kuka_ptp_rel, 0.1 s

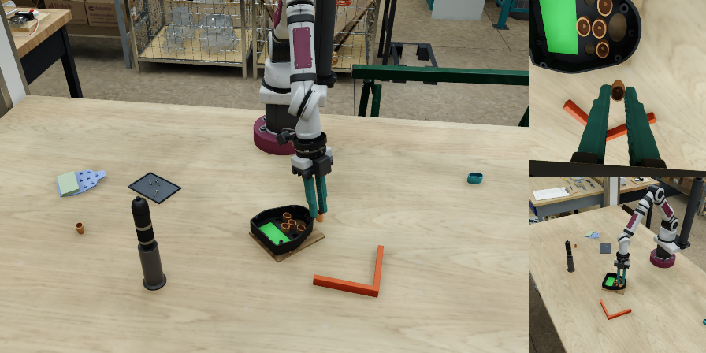R joints -12 33 108 7 35 -55, 411 121 91, 14 17 -98, -70 71 3, 16. Camera 1242 121 795, -79 -11 -60, -14 99 0

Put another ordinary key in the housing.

PTP_REL {A1 2.22, A2 0.50, A3 1.17, A4 3.33, A5 -2.63, A6 -3.75}
GRIP(0.0)
